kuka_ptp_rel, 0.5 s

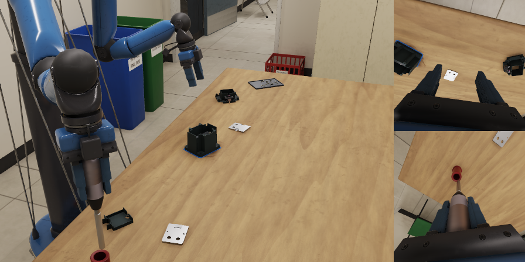R joints 42 43 73 -1 -109 -1, 528 -621 288, 8 -9 -99, 66 75 -1, 35. L joints 13 -13 130 3 -102 -11, 384 271 172, 26 0 -96, 0 100 0, 70. Torso joints 737. Base. Camera 942 -1146 737, -33 83 -46, 93 36 -2

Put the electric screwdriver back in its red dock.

R: PTP_REL {A1 0.51, A2 -2.61, A3 -6.38, A4 0.36, A5 7.30, A6 0.00}
R: GRIP(26.7)
